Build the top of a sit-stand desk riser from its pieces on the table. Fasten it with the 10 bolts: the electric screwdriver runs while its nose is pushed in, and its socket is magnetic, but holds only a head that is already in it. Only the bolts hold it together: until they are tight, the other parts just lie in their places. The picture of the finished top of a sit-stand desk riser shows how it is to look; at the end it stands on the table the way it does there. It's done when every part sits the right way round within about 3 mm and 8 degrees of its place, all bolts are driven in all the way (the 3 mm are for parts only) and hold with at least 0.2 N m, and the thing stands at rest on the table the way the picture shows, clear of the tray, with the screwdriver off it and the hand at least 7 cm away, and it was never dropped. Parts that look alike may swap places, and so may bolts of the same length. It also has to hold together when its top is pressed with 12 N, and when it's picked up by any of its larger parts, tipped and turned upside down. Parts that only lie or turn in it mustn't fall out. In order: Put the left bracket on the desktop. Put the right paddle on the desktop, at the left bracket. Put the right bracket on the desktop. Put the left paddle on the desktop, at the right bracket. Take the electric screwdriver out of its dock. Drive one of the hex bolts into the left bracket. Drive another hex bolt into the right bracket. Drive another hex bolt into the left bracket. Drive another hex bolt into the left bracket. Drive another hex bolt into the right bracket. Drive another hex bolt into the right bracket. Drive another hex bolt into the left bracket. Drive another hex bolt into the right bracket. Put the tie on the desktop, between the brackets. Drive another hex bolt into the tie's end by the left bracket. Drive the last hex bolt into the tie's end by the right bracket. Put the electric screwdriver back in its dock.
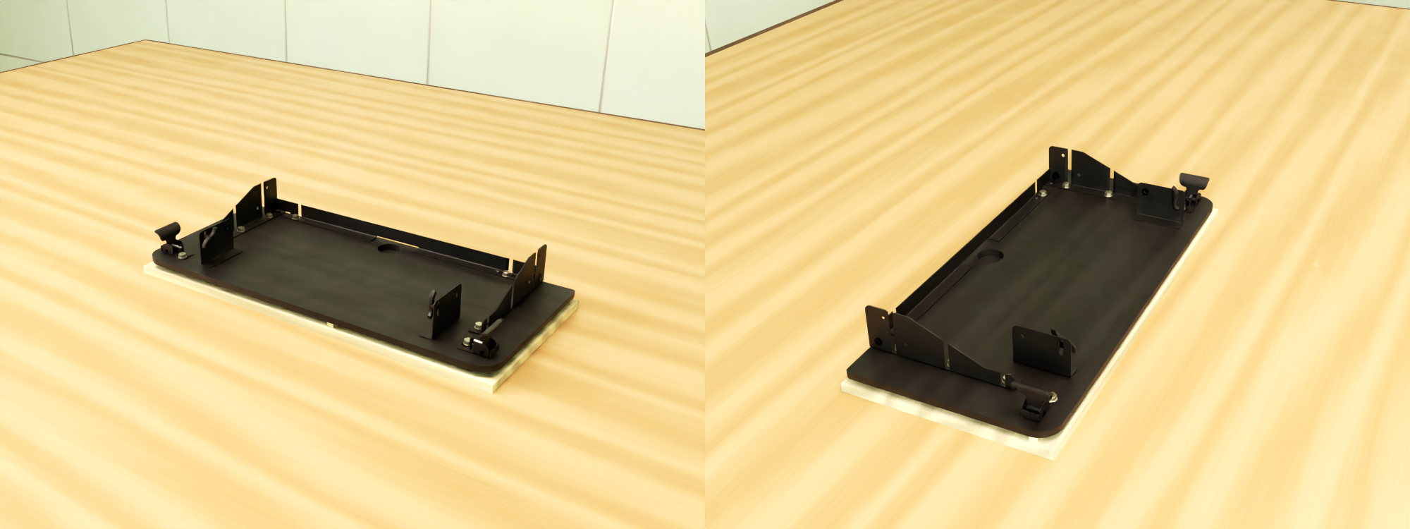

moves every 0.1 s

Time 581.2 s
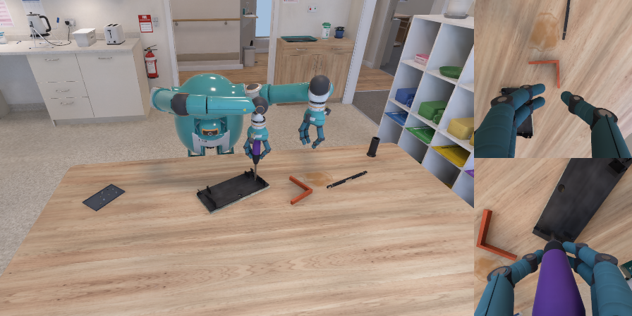C533 R522664510500600504407499538024t500480644i512522646m488520645e447606513 L573639494500600500553500415024t500521645i512480647m488480647e593610561

hold
hold
hold
hold
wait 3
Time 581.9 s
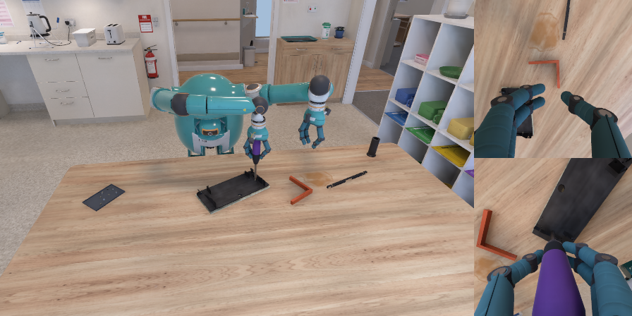C533 R522664510500600504407499538024t500480644i512522646m488520645e447606513 L573639494500600500553500415024t500521645i512480647m488480647e593610561

hold
hold
hold
hold
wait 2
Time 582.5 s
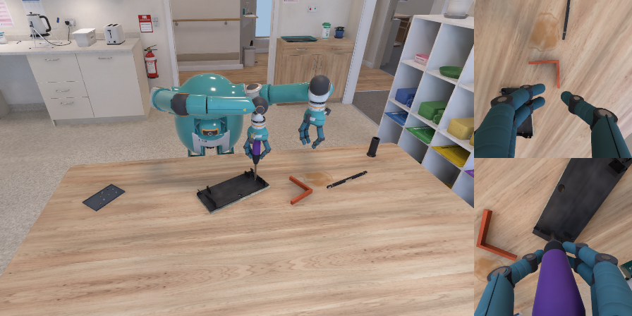C533 R522664510500600504407499538024t500480644i512522646m488520645e447606513 L573639494500600500553500415024t500521645i512480647m488480647e593610561

hold
hold
hold
hold
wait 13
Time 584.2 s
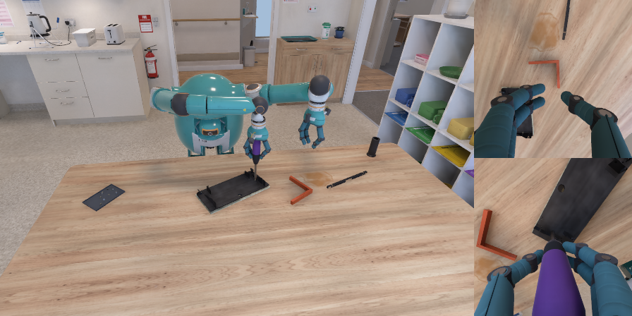C533 R522664510500600504407499538024t500480644i512522646m488520645e447606513 L573639494500600500553500415024t500521645i512480647m488480647e593610561

hold
hold
hold
hold
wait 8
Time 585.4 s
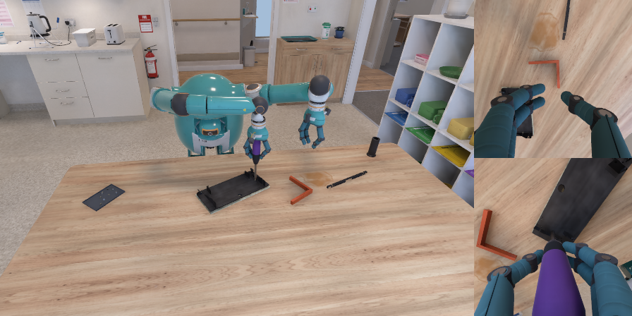C533 R522664510500600504407499538024t500480644i512522646m488520645e447606513 L573639494500600500553500415024t500521645i512480647m488480647e593610561

hold
hold
hold
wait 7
Ri500477492
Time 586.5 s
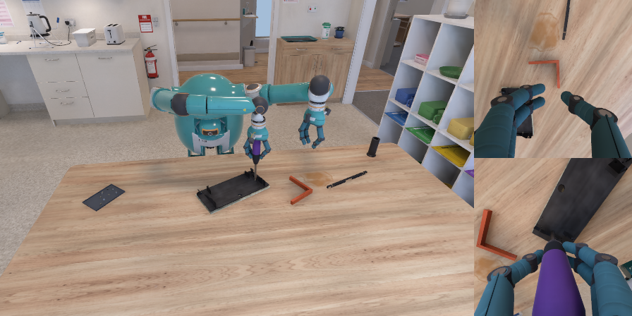C533 R522664510500600504407499538024t500480644i512522646m488520645e447606513 L573639494500600500553500415024t500521645i512480647m488480647e593610561

hold
hold
hold
Ri500477491
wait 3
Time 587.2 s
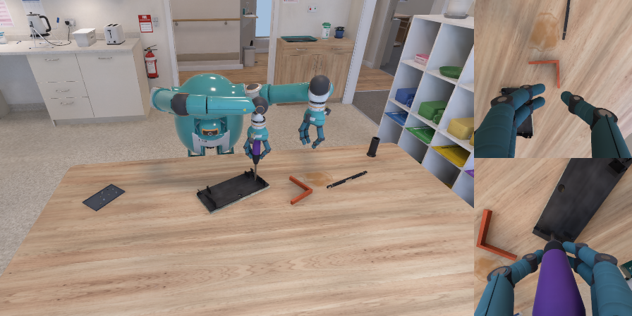C533 R522664510500600504407499538024t500480644i512522646m488520645e447606513 L573639494500600500553500415024t500521645i512480647m488480647e593610561

hold
hold
hold
hold
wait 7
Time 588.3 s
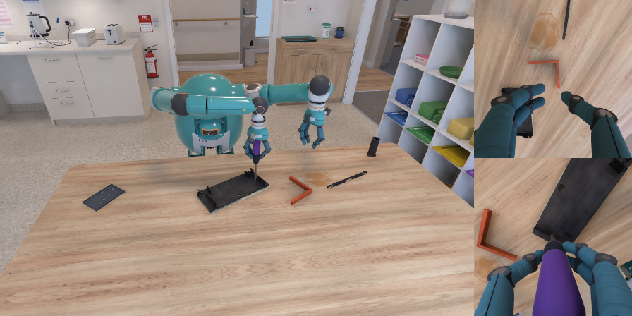C533 R522664510500600504407499538024t500480644i512522646m488520645e447606513 L573639494500600500553500415024t500521645i512480647m488480647e593610561

hold
hold
hold
hold
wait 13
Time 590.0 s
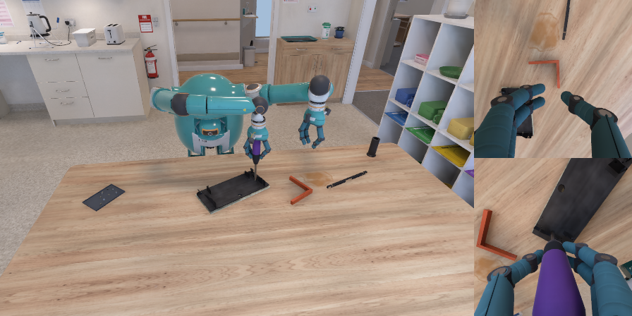C533 R522664510500600504407499538024t500480644i512522646m488520645e447606513 L573639494500600500553500415024t500521645i512480647m488480647e593610561

hold
hold
hold
hold
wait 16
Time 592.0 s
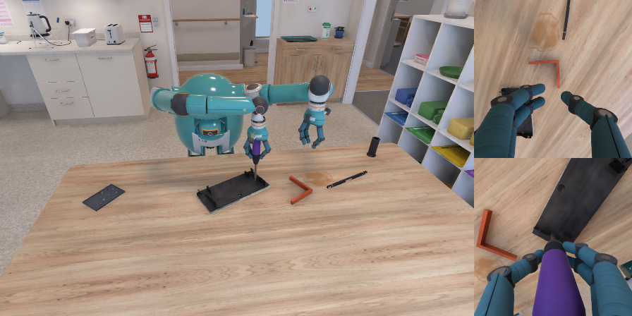C533 R522664510500600504407499538024t500480644i512522646m488520645e447606513 L573639494500600500553500415024t500521645i512480647m488480647e593610561

hold
hold
hold
hold
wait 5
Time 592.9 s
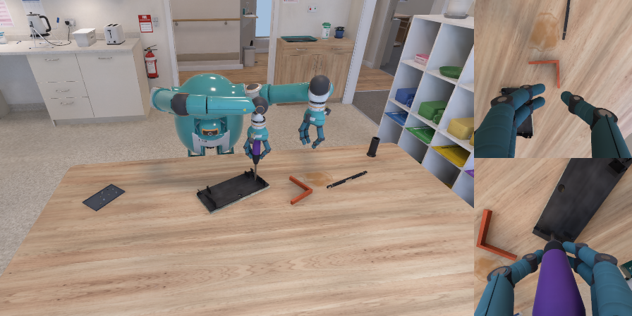C533 R522664510500600504407499538024t500480644i512522646m488520645e447606513 L573639494500600500553500415024t500521645i512480647m488480647e593610561

hold
hold
hold
hold
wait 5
